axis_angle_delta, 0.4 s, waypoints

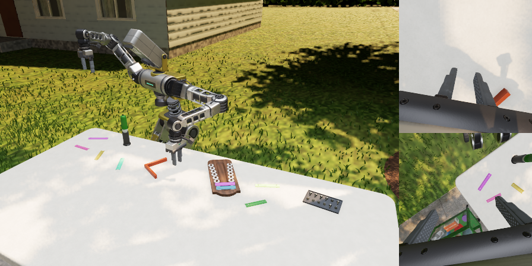R 376 -275 423, 0 0 -100, 0 100 0, 110. L 300 492 55, 0 1 -100, 98 22 0, 33. Base. Camera 1077 1545 835, -60 -67 -43, -74 67 -2

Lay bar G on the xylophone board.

right position: 0.0 0.0 0.0
left position: 7.2 -13.1 -0.5; rotation: -0.03 -0.01 -1.00 17.2
base: 0.0 0.0 0.0
